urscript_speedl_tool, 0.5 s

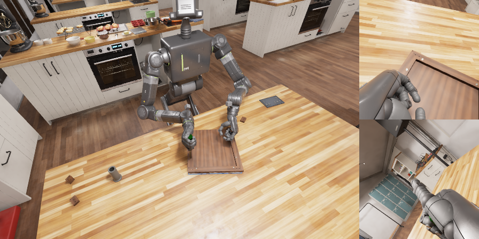R 46 644 499, 67 -3 -74, -74 -5 -67, 0, tips 66 95 80, 22 41 72, 5 39 71, -11 36 69, -28 42 74. L 183 760 633, -68 70 -22, -57 -31 76, 2, tips 17 -35 107, 18 -60 108, 6 -44 74, -10 -40 66, -21 -39 60. Base. Camera 850, -5 69 72, 100 7 0

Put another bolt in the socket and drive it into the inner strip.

speedl(in_tool([-0.001, -0.002, -0.001, 0.00, 0.00, 0.00]), a=5) # right
rq_move(255) # right
set_thumb([0.000, 0.000, 0.000]) # right
set_index([0.000, 0.000, 0.000]) # right
set_middle([0.000, 0.000, 0.000]) # right
set_ring([0.000, 0.000, 0.000]) # right
set_little([0.000, 0.000, 0.000]) # right
speedl(in_tool([-0.171, -0.007, -0.130, 0.31, -0.11, -0.53]), a=5) # left
rq_move(247) # left
set_thumb([0.000, 0.000, 0.000]) # left
set_index([0.000, 0.000, 0.000]) # left
set_middle([0.000, 0.000, 0.000]) # left
set_ring([0.000, 0.000, 0.000]) # left
set_little([0.000, 0.000, 0.000]) # left
set_base([0.000, 0.000, 0.000])
